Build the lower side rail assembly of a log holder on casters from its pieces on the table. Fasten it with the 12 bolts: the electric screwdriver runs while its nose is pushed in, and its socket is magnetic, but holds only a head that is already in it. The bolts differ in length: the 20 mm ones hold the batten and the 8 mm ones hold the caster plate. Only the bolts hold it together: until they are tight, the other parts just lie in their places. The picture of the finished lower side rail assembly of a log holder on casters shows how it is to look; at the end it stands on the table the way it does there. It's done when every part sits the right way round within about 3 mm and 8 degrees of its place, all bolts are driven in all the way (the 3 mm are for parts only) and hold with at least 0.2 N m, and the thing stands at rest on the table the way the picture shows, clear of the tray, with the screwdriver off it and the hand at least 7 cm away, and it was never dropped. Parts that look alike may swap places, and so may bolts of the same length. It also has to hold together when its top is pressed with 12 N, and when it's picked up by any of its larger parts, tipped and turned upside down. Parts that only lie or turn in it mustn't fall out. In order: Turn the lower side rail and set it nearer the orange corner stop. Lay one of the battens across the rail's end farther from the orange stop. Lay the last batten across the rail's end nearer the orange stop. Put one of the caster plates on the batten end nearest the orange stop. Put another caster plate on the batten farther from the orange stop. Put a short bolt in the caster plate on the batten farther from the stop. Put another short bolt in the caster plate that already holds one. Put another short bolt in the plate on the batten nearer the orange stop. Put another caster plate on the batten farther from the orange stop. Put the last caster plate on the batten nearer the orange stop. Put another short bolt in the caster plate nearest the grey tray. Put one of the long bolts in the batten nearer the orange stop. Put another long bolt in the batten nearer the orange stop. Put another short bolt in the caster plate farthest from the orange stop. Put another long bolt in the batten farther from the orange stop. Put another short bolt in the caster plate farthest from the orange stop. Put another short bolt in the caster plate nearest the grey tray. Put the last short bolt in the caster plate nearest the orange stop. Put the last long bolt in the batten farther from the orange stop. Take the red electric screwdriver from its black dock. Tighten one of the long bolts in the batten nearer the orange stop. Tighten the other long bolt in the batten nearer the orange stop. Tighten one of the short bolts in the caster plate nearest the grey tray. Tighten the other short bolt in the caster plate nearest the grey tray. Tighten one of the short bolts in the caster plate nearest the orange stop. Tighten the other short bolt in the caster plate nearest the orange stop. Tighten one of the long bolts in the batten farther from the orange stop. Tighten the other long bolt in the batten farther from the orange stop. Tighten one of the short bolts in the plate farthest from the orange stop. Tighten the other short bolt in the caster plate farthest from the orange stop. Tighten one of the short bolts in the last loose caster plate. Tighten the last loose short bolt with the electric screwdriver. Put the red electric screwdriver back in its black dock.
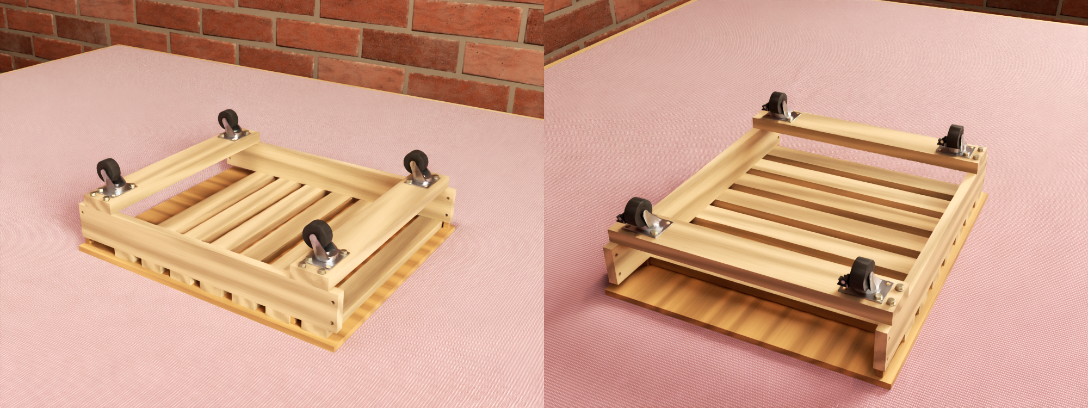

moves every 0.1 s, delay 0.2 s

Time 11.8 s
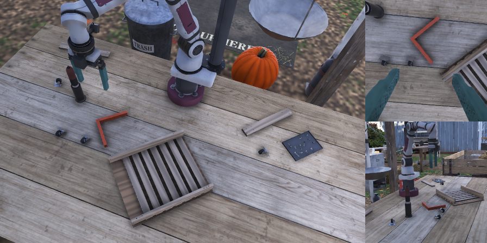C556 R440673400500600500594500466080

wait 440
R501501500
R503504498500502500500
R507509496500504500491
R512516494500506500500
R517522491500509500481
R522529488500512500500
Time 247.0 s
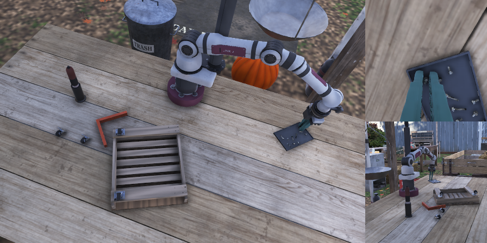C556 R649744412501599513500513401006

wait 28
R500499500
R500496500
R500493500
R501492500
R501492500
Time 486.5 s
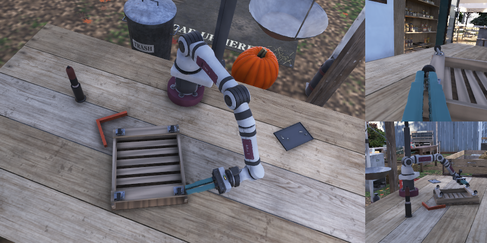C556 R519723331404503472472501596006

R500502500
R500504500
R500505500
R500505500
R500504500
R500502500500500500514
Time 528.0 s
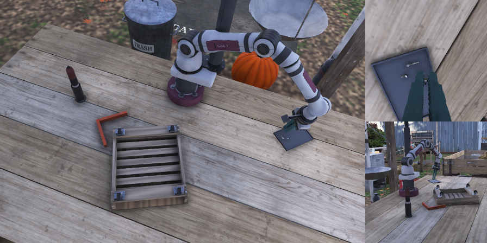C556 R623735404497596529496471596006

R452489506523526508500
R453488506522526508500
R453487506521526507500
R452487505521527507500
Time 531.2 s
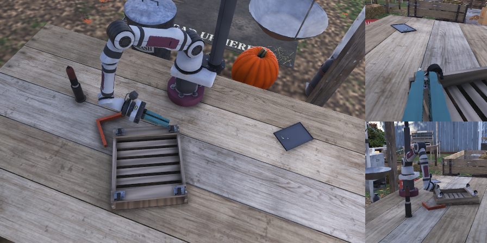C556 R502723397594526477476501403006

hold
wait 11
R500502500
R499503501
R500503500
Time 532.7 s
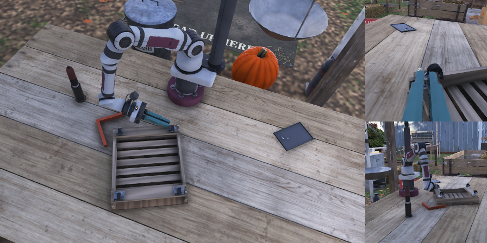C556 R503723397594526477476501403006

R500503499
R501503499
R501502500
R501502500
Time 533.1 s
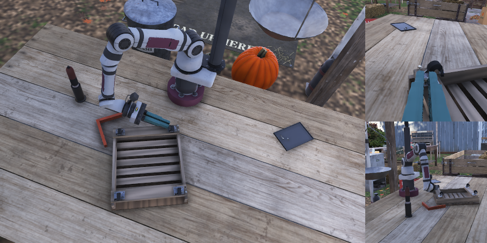C556 R502725397594526477477501403006

R500503500
hold
hold
hold
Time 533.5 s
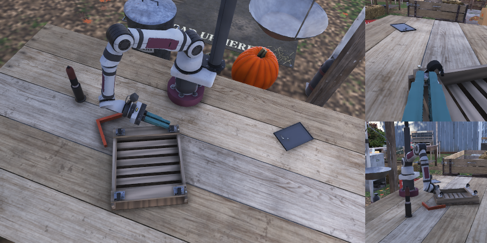C556 R503725397594525477476501403006

hold
hold
hold
hold
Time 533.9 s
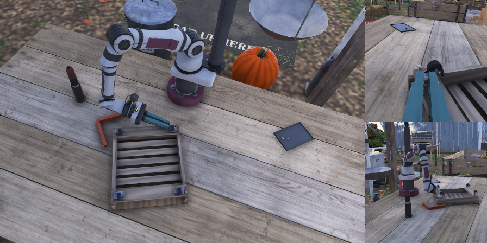C556 R503725397594525477476501403006

hold
R500501501
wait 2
R501501500
hold
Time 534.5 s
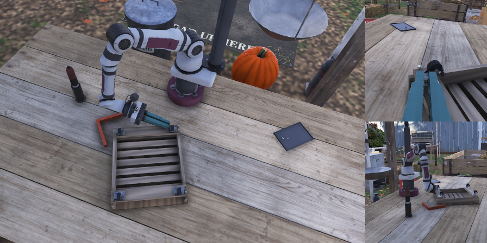C556 R503725397594526477476501403006

hold
R500501500
R500501500
R500501500
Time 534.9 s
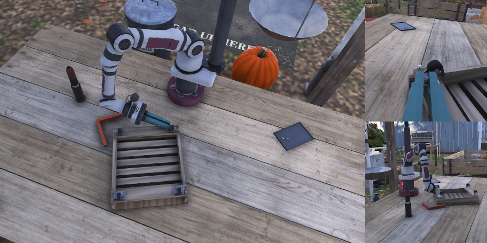C556 R503725397594526477476501403006

hold
hold
hold
hold
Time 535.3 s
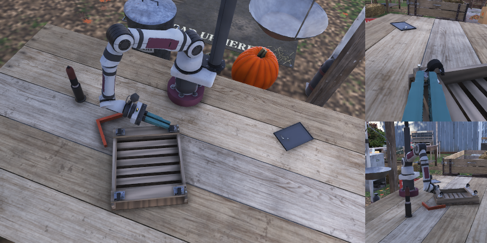C556 R503726397594526477476501403006

hold
R500500500500500500504
R500501500
R500502500
R500502500
hold
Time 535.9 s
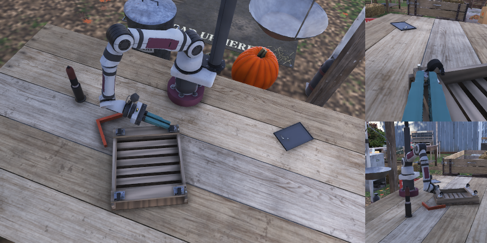C556 R503726397594526477476501403006

hold
R500501500500500501515
R500501500500500501504
R500500500500500500494
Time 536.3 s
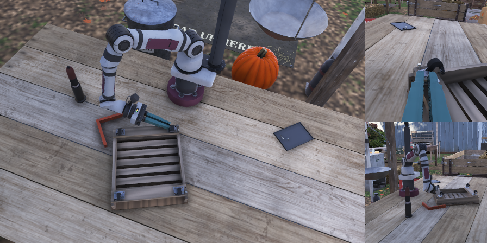C556 R503726397594526477476501403006

hold
hold
R500500500500500500496
hold
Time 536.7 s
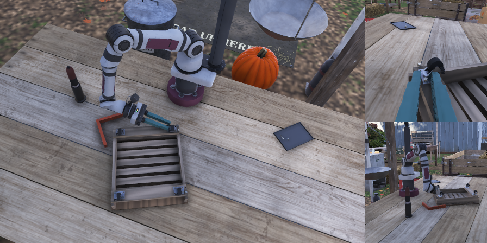C556 R503726397594526477476500403014

hold
hold
hold
hold
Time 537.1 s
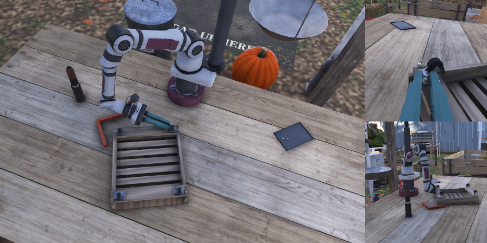C556 R503726397594526477476500403010

hold
hold
hold
hold
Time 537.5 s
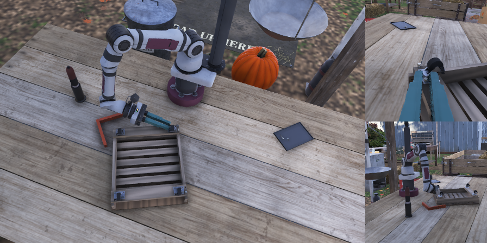C556 R503726397594526477476500403010

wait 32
R499499500
R497497501
R495495501
R494491501
R494488502500499500500
R498484502498496500500
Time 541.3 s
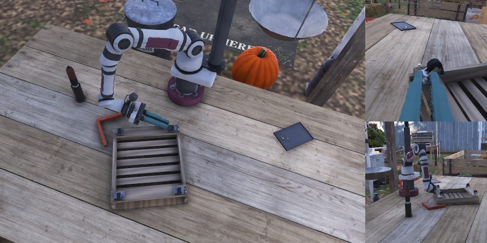C556 R501725397594526477476500403010

R504480501497492500500
R515480500496488501500
R524484500495484502500
R532491499494480503500
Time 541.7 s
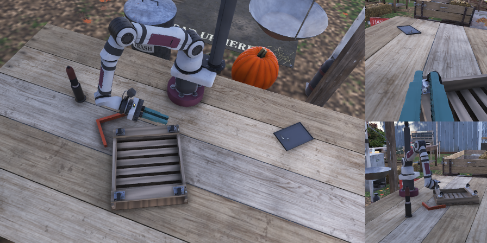C556 R502717398595527485485497401010

R538498498494477504500
R542504499494476505500
R544509500494475506500
R546510499493475506500
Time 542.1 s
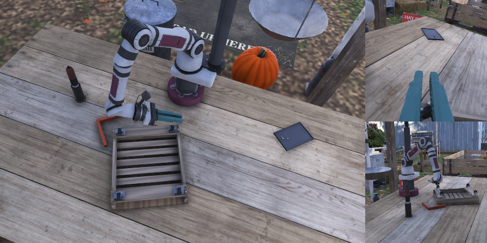C556 R517714398594532512516489402010

R548510498493475507500
R548510498492475507500
R547509499491475507500
R548509498490476507500
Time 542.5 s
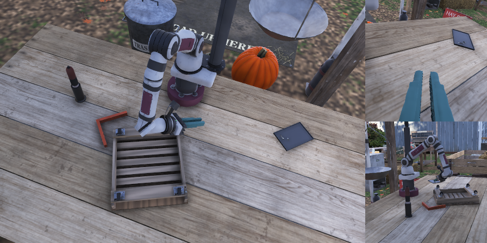C556 R537718398579544542554483417010

R549510498490477508500
R549510497489477508500
R548509497487478507500
R549509497486479507500
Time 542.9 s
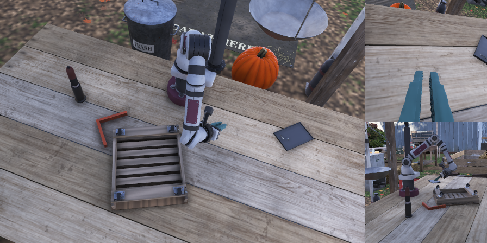C556 R558723398553559561582481446010

R549508498486479507504
R548509498485479506500
R548511497483480506500
R549511497482480505500
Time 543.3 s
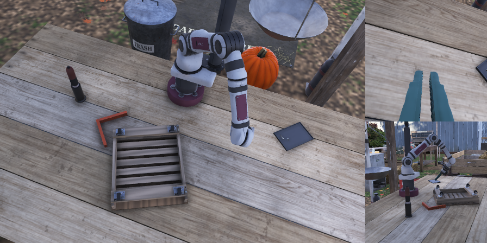C556 R579726398525576561597484481010

R550509497481481504497
R551508498480481504500
R552508498479481503500
R551508498478482502500
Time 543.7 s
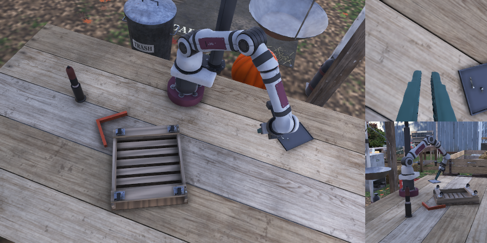C556 R601730398502591542599491515012

R549508498479483501500
R543507497481485501500
R536505497484488500500
R526503498488491499500
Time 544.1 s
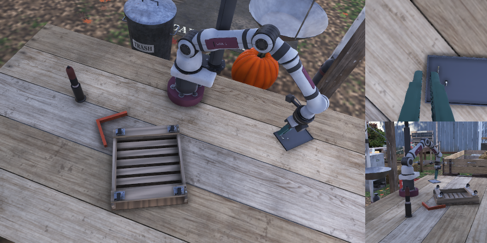C556 R622734398490599512591504542011

R517501498493494499500
R509501498496497499500
hold
hold
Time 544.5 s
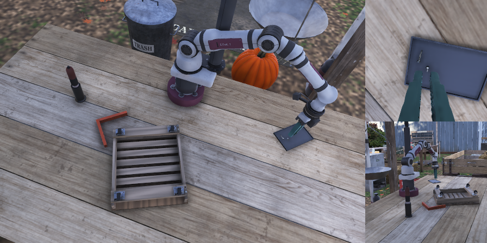C556 R631735397490599496585511551011

R500500500
hold
hold
hold
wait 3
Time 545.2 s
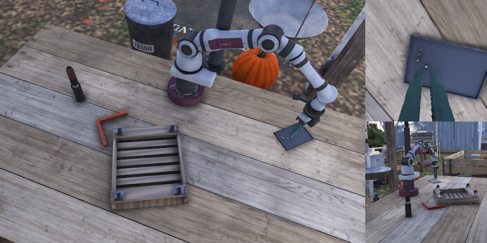C556 R632735397491599495585511551011

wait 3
R500502500
R499508500
R499514499
R499518498
R499517498
R499512500
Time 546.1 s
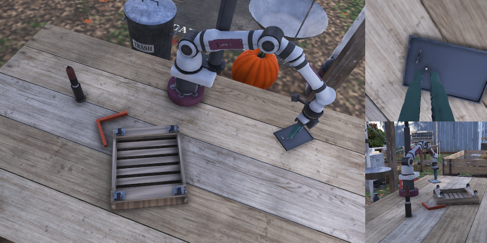C556 R631738397491599495585511551011

R498507502
R498503504
R498501505
R498500504
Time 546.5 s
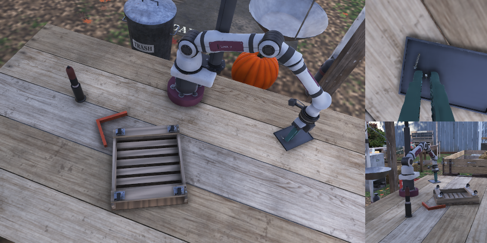C556 R631744397491599495585511551011

R498500503501500500500
hold
hold
hold
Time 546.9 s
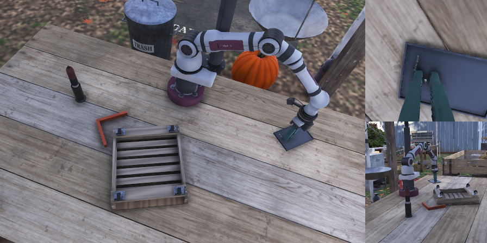C556 R630744399491599495585510551011

hold
R500500500500500500489
hold
hold
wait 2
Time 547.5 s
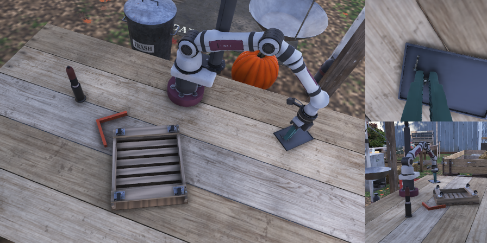C556 R630744399491599495585510551006

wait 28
R500498500
R500496500
R499494500
R499492500
R500492500
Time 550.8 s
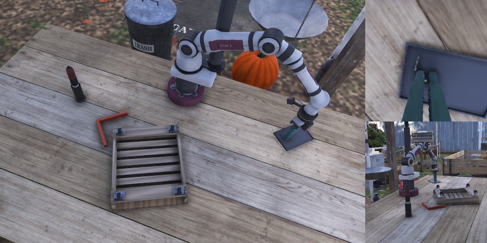C556 R630743399491599495585510551006

R500492500
R494494500502502501500
R487495500505504501500
R478495499509507501500
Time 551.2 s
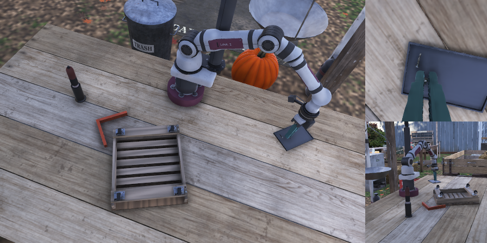C556 R630740399491599495585510551006

R470494499513509501500
R461492499516512501500
R454491500519514501500
R450490500520515500500
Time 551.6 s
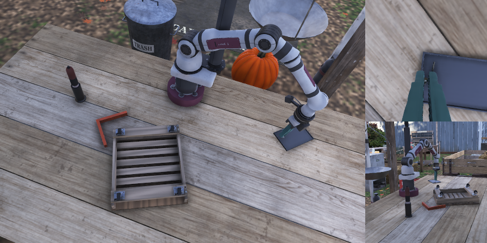C556 R620737398490599509590505544006

R449490499520516499500
R449490499519516499500
R449489499518516498500
R449489499517516497500
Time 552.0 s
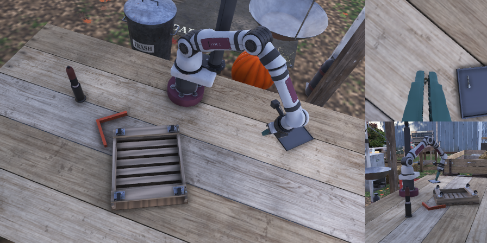C556 R600733397497592538597494522006

R450489499517516497500
R451489500516516496500
R451488501515517496500
R450488500514517496500
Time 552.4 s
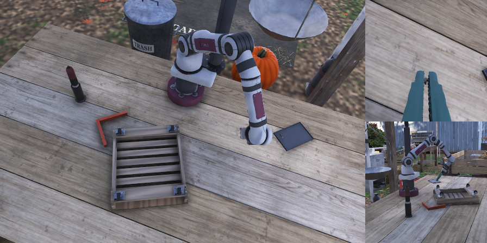C556 R578728395513580559599487495006

R450488499513517495500
R451488500512518494500
R451489501511519494500
R452489502510519495500
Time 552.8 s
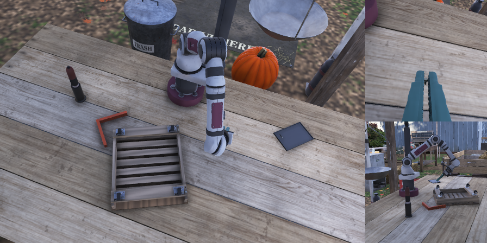C556 R556723394536564567592484466006

R453488501510519495500
R453488500509520494500
R452488500508520494500
R452489501507520495500
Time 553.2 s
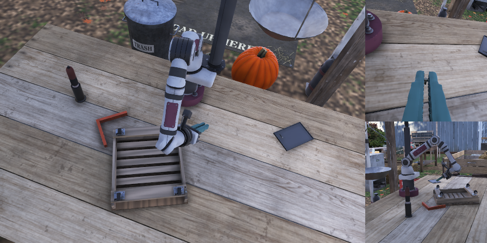C556 R535717394561550561576483437006

R452491502507521495500
R452495502506522495500
R452498501505522496500
R450501501505522497500
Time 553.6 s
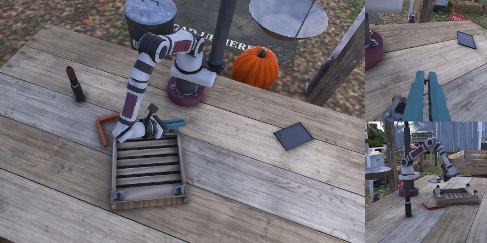C556 R514713393582538542550486415006

R448504501504523497500
R449506501504523498500
R451507501504522498500
R455508501503520498500
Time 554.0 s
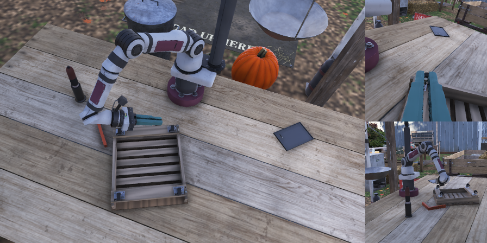C556 R492712393594531514517490402006

R458508502502519499500
R462507501502517499500
R465506501502515499500
R470505501502513499500
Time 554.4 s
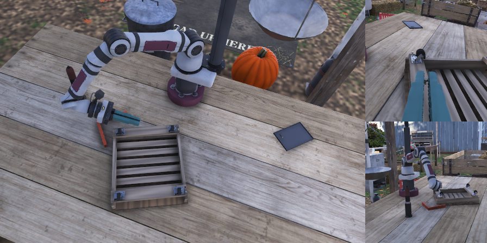C556 R472715393595528486487494401006

R475504501502512499500
R478504501501511499500
R479503501501509500500
R482503501501508500500
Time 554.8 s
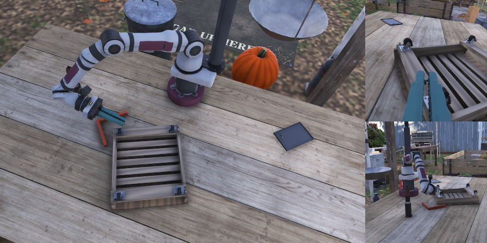C556 R459717393591527468467498406006

R485502501500507499500
R490503501500506499500
R494505499501504500500
R499506497
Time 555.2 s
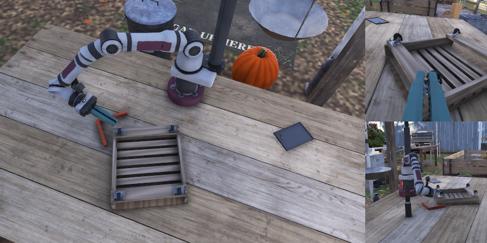C556 R451718393587526457456499410006

R503507497500501500500
R505507497
R505506498
R504505499
